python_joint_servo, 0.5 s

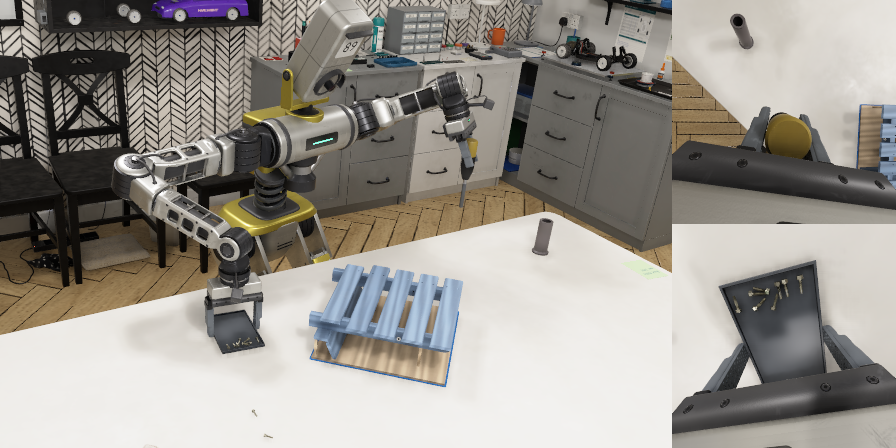R joints 87 97 -106 116 -98 73 43, 298 -442 13, 0 0 -100, -38 -92 0, 96. L joints 125 66 -94 124 -87 100 -105, 394 285 285, 39 15 -91, 34 -94 -1, 36. Torso joints 319. Base. Camera 1391 -1341 944, -61 67 -42, 72 69 7
right.servo_j([1.523, 1.689, -1.848, 2.025, -1.710, 1.279, 0.746])
right.gripper.move(0.096)
left.servo_j([2.186, 1.158, -1.642, 2.166, -1.514, 1.749, -1.827])
left.gripper.move(0.036)
torso.move(0.319)
base.move(0.000, 0.000, 0.000)

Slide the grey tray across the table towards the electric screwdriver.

right.servo_j([1.487, 1.846, -1.838, 2.238, -1.773, 1.288, 0.797])
right.gripper.move(0.080)
left.servo_j([2.192, 1.156, -1.637, 2.161, -1.507, 1.756, -1.831])
left.gripper.move(0.026)
torso.move(0.316)
